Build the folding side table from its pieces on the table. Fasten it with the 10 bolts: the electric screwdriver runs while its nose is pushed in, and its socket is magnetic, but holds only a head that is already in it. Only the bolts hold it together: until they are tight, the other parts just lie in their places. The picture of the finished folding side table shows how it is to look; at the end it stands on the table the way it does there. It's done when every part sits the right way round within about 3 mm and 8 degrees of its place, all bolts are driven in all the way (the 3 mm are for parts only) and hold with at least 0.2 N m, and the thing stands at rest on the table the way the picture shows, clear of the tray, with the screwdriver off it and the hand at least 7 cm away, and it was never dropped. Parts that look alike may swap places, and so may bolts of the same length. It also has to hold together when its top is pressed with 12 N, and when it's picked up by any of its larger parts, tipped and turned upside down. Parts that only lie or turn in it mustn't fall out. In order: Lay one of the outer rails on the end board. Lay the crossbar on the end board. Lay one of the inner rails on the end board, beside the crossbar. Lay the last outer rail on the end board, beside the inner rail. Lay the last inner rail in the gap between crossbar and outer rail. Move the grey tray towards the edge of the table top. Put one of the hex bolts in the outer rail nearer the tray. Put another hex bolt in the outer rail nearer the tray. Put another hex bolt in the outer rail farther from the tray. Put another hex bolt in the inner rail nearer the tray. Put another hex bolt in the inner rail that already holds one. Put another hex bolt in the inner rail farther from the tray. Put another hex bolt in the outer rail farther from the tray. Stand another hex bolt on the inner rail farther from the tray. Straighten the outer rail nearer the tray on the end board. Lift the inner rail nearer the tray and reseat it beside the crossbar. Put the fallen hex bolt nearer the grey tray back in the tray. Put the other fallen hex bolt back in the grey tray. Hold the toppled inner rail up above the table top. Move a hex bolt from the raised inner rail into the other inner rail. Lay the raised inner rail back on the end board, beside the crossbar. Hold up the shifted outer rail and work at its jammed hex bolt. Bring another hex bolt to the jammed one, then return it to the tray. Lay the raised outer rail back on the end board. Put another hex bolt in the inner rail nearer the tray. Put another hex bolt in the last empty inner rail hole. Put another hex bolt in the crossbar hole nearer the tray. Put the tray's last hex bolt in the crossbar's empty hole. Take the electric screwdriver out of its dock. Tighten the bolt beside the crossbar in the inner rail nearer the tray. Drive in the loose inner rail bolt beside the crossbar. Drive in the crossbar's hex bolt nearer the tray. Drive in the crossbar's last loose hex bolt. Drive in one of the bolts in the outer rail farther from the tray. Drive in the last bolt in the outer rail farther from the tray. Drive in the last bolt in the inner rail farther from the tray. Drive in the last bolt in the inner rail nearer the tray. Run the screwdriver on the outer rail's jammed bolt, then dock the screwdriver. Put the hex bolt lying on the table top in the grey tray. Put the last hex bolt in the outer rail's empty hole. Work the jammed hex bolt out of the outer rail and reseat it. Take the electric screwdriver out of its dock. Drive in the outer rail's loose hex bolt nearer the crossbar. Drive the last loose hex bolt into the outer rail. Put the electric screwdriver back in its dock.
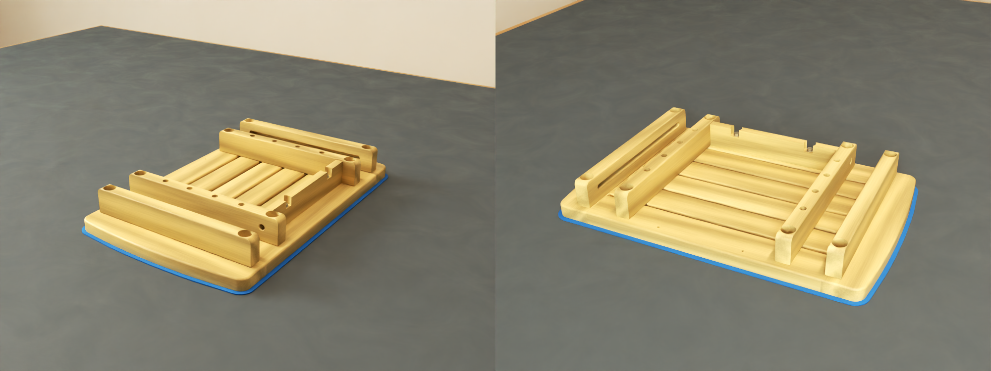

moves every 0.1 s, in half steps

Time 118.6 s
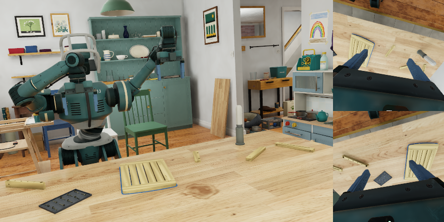C509 R409544557501600499593500536110e342522570 L505518609500600500592500538110e492489679

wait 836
R500502500 L500502500
Le505492504
hold
Re494488495 Le510482507
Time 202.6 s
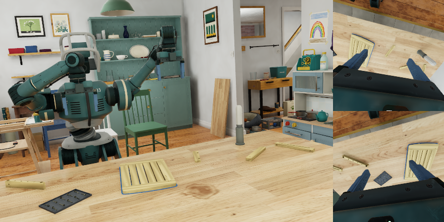C509 R409544557501600499593500536110e342521570 L505518609501600500592500538110e492487679

Le513476510
Le514472511
Le513476510
Re492484494 Le511474508
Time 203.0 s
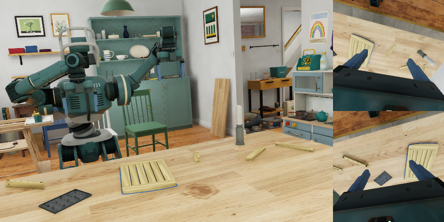C509 R409544557501600499593500536110e340517569 L505518609501600499592500538110e495482681

Re492482494 Le511472508
Re491480496 Le512472507
Le512472507
Le511474506
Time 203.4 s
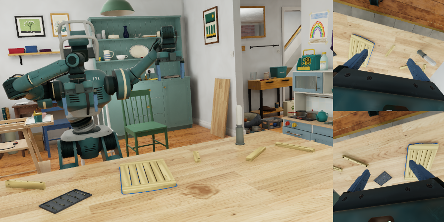C509 R409544557500600499593500536110e338513568 L505518609500600500593500538110e497476683

Le509476504
Le508478503
R500498500 L500498500
Le506486502
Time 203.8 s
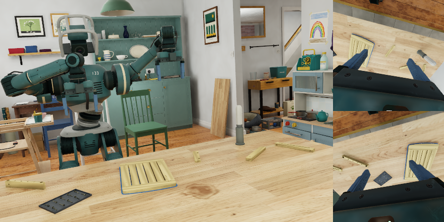C509 R409544557501600499593500536110e337510567 L505518609501600500592500538110e499472684

hold
hold
hold
hold
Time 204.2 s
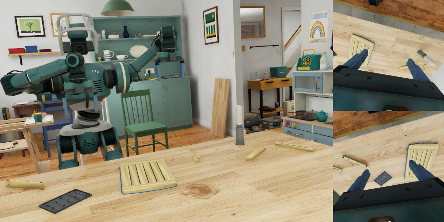C509 R409544557501600499593500536110e337509567 L505518609500600500593500538110e499471684

hold
hold
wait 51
L503500502
L507498508497496500500
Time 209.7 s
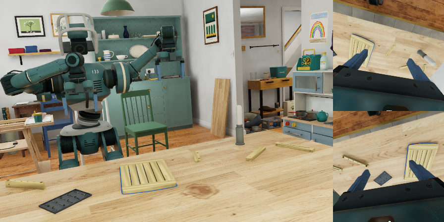C509 R409544557501600499593500536110e337509567 L506518609500600500593500538110e499471684

L512498514497494500500e501496518
L517498518496492502500
L520500523496490502500e503500530
L524502528493488502500
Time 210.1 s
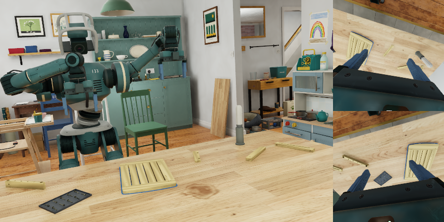C509 R408544557501600499593500536110e337509567 L509518613500600497590502543110e500471689

L526502532492486504500e503508542
L526506535491484506500e501510546
L525508537491482506500e501514548
L523514540491482508500e504522551
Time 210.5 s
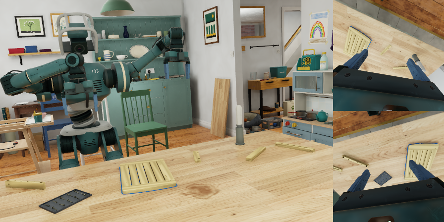C509 R408544557501600499593500536110e337509567 L514519620497599490585507552110e501473699

L519520537489484512500e506528552
L515526534488484513500e507534550
L507530530489484514500e508540549
L500534523488486516500e509546544
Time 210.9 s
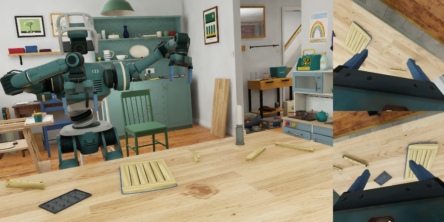C509 R409543557501600499593500536110e337509567 L517524627490598481577519561110e502481710

L494538515485488519500e508552539
L484542508487492520500
L474542498486494522500
L462542487486498522500e512562517
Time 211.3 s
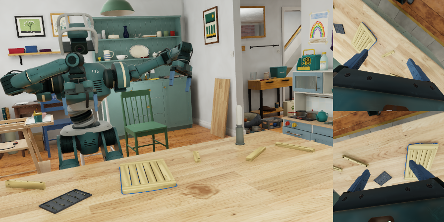C509 R409544557501600499593500536110e337509567 L515532630479593470568536564110e504493718

L451540478487502523500e515564506
L445536470489504522500e515562496
L438528463487506520500e514558488
L430522460488510519500
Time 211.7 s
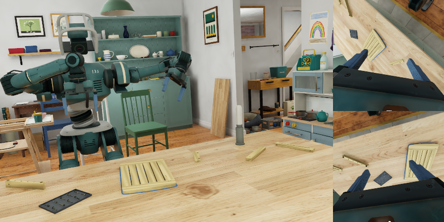C509 R408544557501600499593500536110e337509567 L503541624462583460561555557110e507506718

L426516459491512518500
L423510459492514517500
L420506460492516514500e513534462
Re500498500 L419502464492516511500e512520461
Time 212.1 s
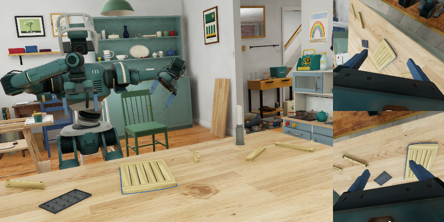C509 R409543557500600499593500536110e337508567 L486544615448575460559566547110e510516710

L420498470493516510500e510510460
L422496474495516506500e510512457
L429494478496516505500e510504457
L432494484498516503500e509500459
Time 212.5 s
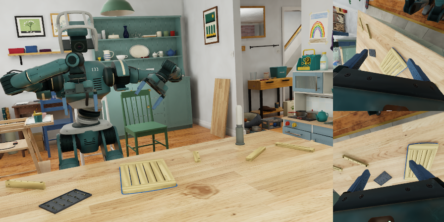C509 R409544557501600499593500536110e337509567 L470543609439571464560570537110e512518701

L440494487498514503500
L449494491499514502500e505494466
L455496496500512500500
L462496497498510499500e503490477
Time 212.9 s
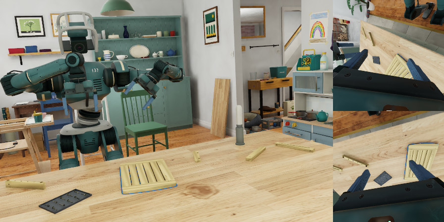C509 R409544557501600499593500536110e337509567 L458542606435570470563571530110e514517693

L468498499498508499500
L476498499498506499500
L484500501e500492490
L493500500500502500500
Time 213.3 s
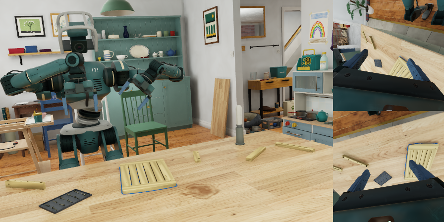C509 R409544557501600499593500536110e337509567 L453542606435571472565571527110e514516690

L497498500
hold
hold
hold
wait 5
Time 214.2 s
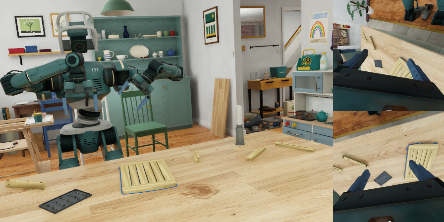C509 R409544557501600499593500536110e337509567 L452542606435571473565571527110e514515690

R497502498500502500460
R484506495500510500460e481492498
R467510487500520500460e463486499 Le500500497
R444518478500532500460
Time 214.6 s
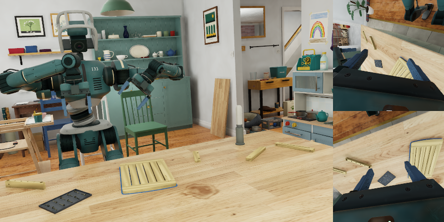C509 R405545556501600499596500529087e333507567 L452541606435571472565571526110e514514690

R427526470500542500463 L500502500
R417524464500548500500
R412528461500550500500
R412530463500552500500
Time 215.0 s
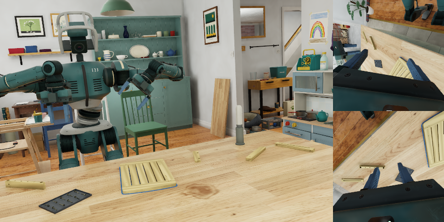C509 R386551547501600499600499491050e317511568 L452542606435571473565571527110e514515690

R413532466500552500500
R411532465500552500500
R412534463502550501500
R413534462502552501500
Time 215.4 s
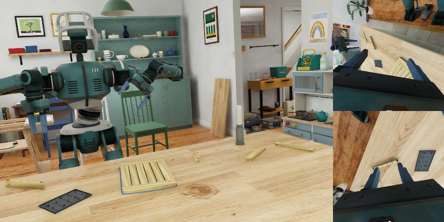C509 R367558539500600499588500453050e302514572 L452542606435571473565571527110e514515690

R415536463500552500500
R414536465500552500500
R412538463500552500500
R413536462499552502500e458502526
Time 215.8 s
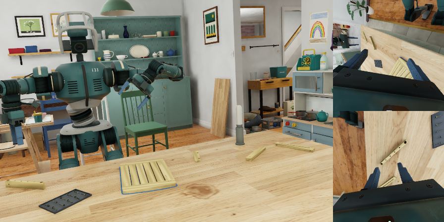C509 R348566531500600500564500423050e291517577 L452542606435571473565571527110e514515690

R413534462499550502500
R415532463500550500500
R417536464500552500500
R417538464500552500500
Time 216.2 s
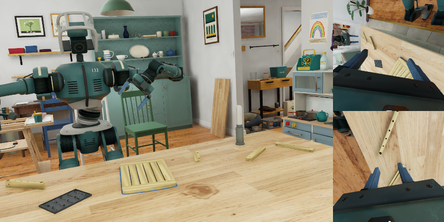C509 R330574523500600500530500405050e284518582 L452542606435571473565571527110e514516690

R415542463499552502500
R417542464499550502500
R418544465500550500500
R419546464498548499500
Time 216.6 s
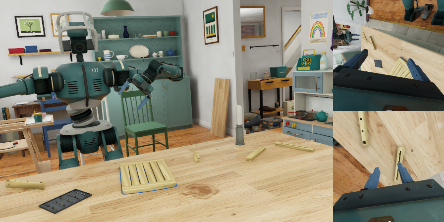C509 R311583516500600500492500400050e282521584 L452542606435571473565571527110e514516690

R422548464499542502500
R432552471499530502500
R446554479499518502500
R465546486499508502500
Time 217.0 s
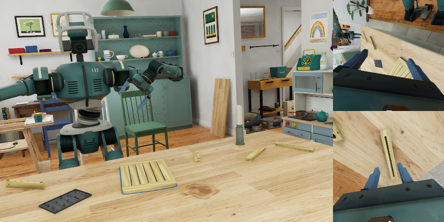C509 R298594510499600500472500404050e285525582 L452542606435571473565571527110e514516690

R485532494
R495516496498500499500
hold
R500500500500500500500
R502500501
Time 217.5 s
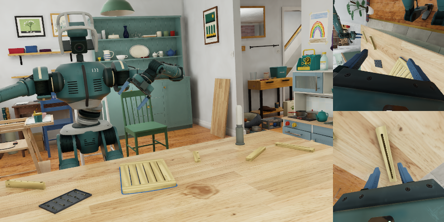C509 R297598509499600500472499404050e286527582 L452542606435571473565571527110e514516690

hold
hold
hold
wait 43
R505510496
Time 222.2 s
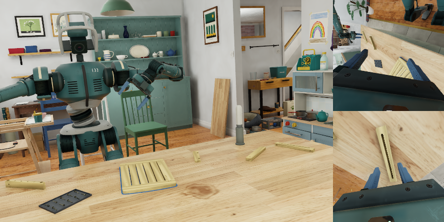C509 R297598509499600500472499404050e286527582 L452542606435571473565571527110e514516690

R517532491
R523550490
R518554493
R507544498
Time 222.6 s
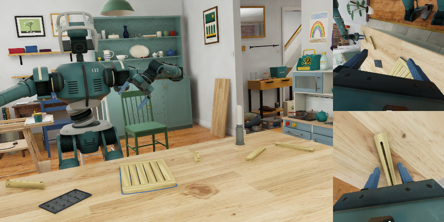C509 R301607508499600500472500404050e292531579 L452542606435571473565571527110e514516690

hold
R500504500
hold
R500500500500502500460
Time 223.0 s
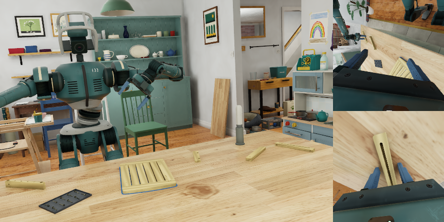C509 R301609508499600500472500404050e293533579 L452542606435571473565571527110e514516690

R500500500500502500460
R500500500500500500460
R500500500500500500463
hold
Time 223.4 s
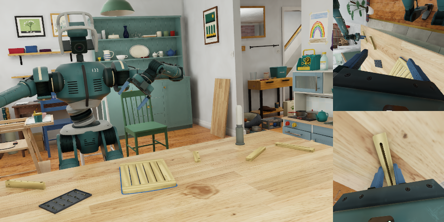C509 R301609508499600500471500404027e293533579 L452542606435571473565571527110e514516690

hold
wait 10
R500490500 L498498499500500500460
R500472500 L495496496500500500460
R511452506 L491494496500500500460
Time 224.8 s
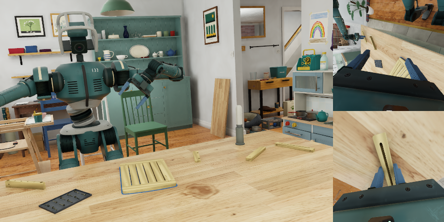C509 R301607508499600500471500404027e292531579 L452541606435571473565571527099e514516689

R531434519501504496500 L488490493500500500460
R551428532504510491500 L483488492500500500460
R568430539507516488500 L482486491500500500460
R579440545508518486500 L480486490500500500466
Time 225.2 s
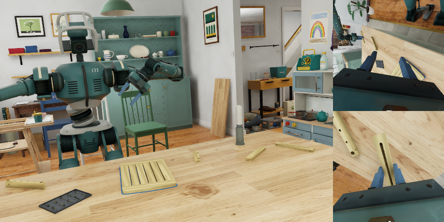C509 R313591515506600502463504407027e285525582 L448538604435571473565571527059e514515686

R584446551509520484500 L480484490
R587450554511522483500 L480484490
R584454554512522481500 L482488491
R587454554513522482500 L480488490
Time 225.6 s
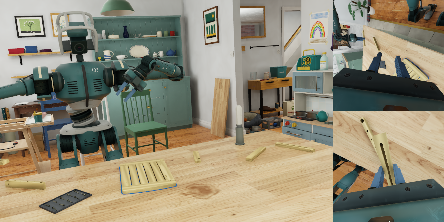C509 R331580526519598507450516415027e281523585 L444536602435571473565571527038e514515681

R587456554512520484500 L480486490
R590458553512520484500 L480488490
R589462555515520484500 L480488490
R589462555515520484500e506494495 L480490490
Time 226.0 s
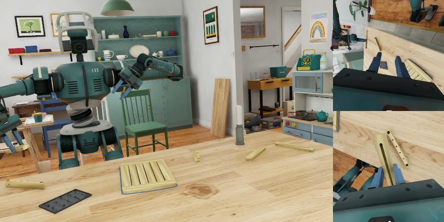C509 R350571538531594513440530425027e281522585 L439533599435571473565571527038e513514676

R589462555514518485500 L480490490
R590462553514518485500 L480492493
R591464552516520485500 L479492491
R591464552518520486500 L480492490
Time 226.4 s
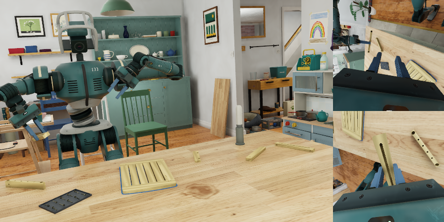C509 R370563550543589517434544439027e283522583 L435531597435571473565571527038e512512672

R590464553517518488500 L480494490
R588462552515516486500 L478494489
R586462553516518485500e527496481 L477494490
R587462554518518486500 L477496490e493494477
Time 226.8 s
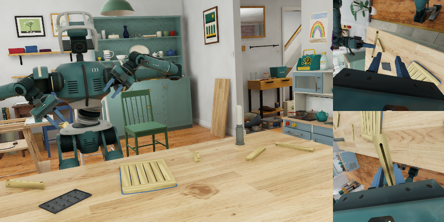C509 R388555561554581522432557454027e289522579 L430530595435571473566571527038e511512666

R588460557520516487500 L477498490
R589460555518516489500 L477500487500500500500
R588464552518514489500 L476506489
R584462549514512491500 L478506489
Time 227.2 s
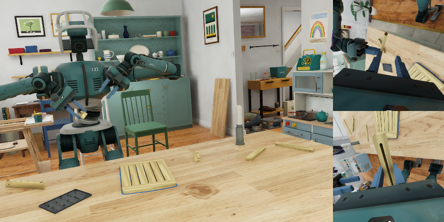C509 R408547573563574526433568470027e299521574 L425530592435571473566571527038e509511661

R575460544510508493500 L482508491
R556464535 L488508493
R537472523502502497500 L491506496
R519482515 L494504498
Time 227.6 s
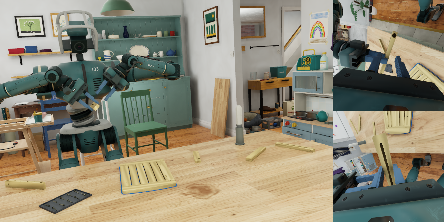C509 R418540580565571527434571475027e309519570 L423532591435571473566571527038e508511658

hold
hold
hold
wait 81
L494506498498502499500
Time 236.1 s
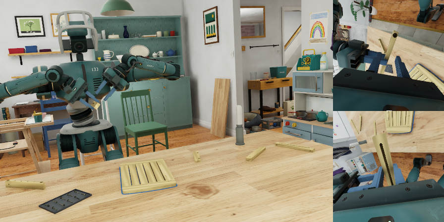C509 R419540580565571527434571475027e310519570 L422532591435571473565571527038e508512658

L480522493495506496500
L468538486491510496500
L464540485
L470532490
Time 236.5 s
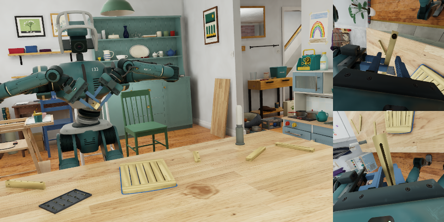C509 R419540580565571527434571475027e310519570 L417538589435571473568570520038e506514653

L484516495500500500500
hold
hold
L503500500500500500462
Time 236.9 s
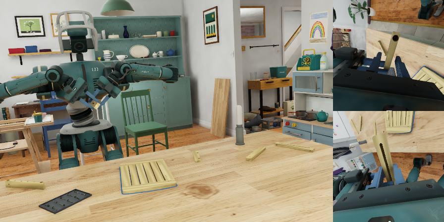C509 R419540580565571527434571475027e310519570 L415540588435571473568570520038e505515651

hold
L500500500
hold
hold
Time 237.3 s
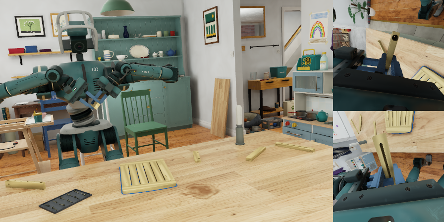C509 R419540580565571527434571475027e310519570 L415540588435571473568570520013e505515651

hold
hold
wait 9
R501500498500500500521
hold
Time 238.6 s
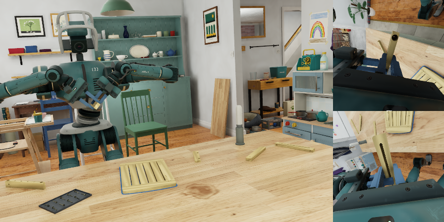C509 R419540580565571527434571475030e310519570 L415540588435571473568570520013e505515651

hold
hold
R499498502
R490490497
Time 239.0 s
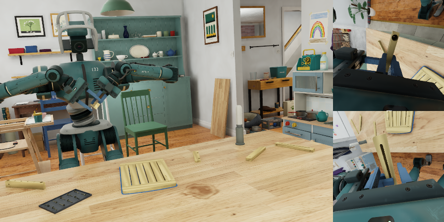C509 R419540580565571527434571475048e310519570 L415540588435571473568570520013e505515651

R476478492
R456464485
R439458481 L501500498
R419476484 L508508496507494498500
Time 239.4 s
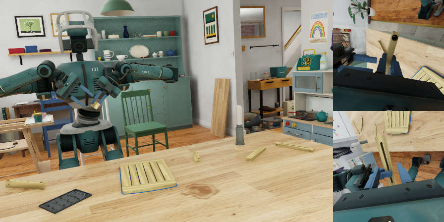C509 R410533577565571527434571475048e303517572 L415540588435571473568570520013e505515651

R407498490 L519518492514488495500e500488500
R405514496e417508547 L531530486523480493500
R408520498 L540540480528472489500
R414524497 L547548475532466487500
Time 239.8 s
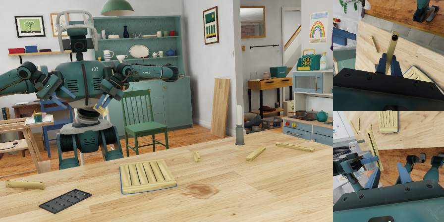C509 R390534576566571527434571475048e285518582 L421547585442578476567562541013e505514651

R423520499 L548546473532464487500
R440518500 L549550475531462486500e491488486
R460512500e471498528 L553550477529460485500
L553552477529460485500e491490483
